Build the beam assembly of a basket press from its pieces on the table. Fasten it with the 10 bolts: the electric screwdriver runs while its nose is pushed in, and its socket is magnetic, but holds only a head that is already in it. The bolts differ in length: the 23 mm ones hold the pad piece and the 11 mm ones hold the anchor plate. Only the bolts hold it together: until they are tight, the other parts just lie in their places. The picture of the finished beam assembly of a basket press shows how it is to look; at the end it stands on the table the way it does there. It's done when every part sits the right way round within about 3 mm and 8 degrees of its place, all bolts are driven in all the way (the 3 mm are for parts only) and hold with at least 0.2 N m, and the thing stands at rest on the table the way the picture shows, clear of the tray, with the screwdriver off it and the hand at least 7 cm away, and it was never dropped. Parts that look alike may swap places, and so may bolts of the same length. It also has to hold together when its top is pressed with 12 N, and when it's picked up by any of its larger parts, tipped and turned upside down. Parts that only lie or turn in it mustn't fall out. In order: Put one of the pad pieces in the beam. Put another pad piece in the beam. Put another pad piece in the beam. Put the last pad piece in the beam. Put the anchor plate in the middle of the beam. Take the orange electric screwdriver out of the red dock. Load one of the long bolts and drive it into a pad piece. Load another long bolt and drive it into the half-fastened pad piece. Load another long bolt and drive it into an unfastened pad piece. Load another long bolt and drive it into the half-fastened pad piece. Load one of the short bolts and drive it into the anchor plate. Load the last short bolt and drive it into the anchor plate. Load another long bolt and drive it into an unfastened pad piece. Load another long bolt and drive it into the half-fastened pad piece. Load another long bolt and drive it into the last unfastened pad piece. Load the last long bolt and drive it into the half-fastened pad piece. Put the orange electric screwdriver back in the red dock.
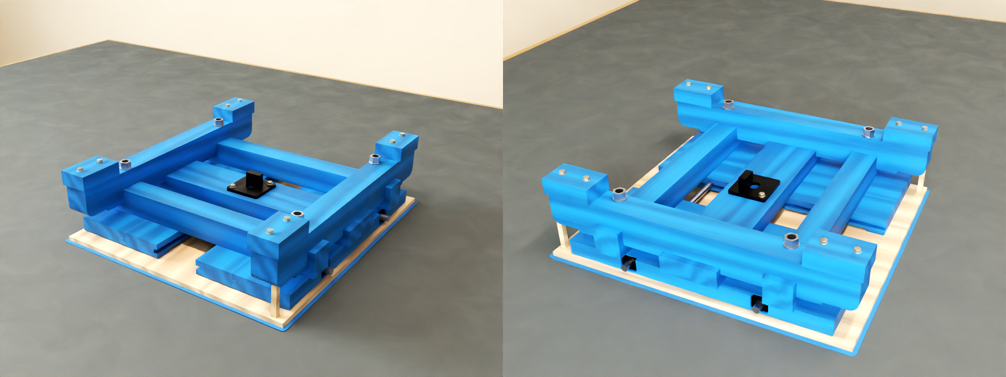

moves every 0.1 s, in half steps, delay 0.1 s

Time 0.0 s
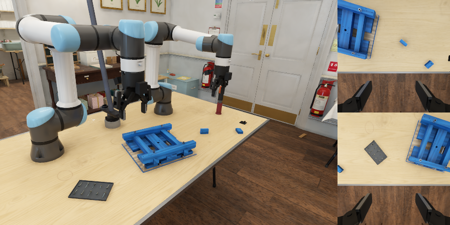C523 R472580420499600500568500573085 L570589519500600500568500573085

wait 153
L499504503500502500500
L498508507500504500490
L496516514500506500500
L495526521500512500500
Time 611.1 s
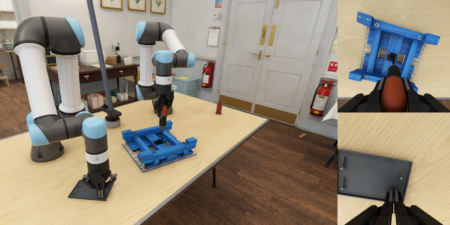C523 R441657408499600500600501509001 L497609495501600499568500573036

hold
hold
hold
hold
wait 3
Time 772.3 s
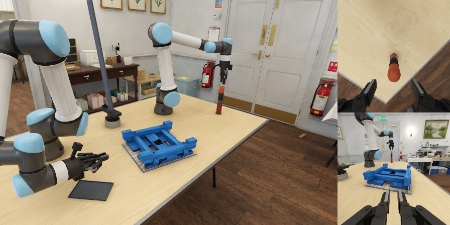C523 R438633435567510573574500432016 L605597632503600500505500600070

hold
hold
L500500500
hold
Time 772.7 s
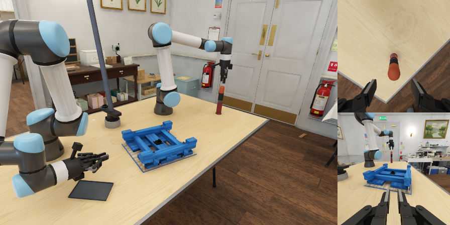C523 R438633435567510573574500432016 L605597632503600500505500600070

hold
hold
hold
hold
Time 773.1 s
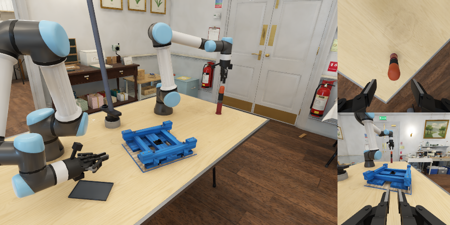C523 R438633435567510573574500432016 L605597632503600500505500600070

hold
hold
hold
hold
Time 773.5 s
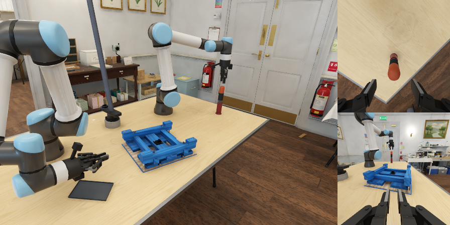C523 R438633435567510573574500432016 L605597632503600500505500600070

done
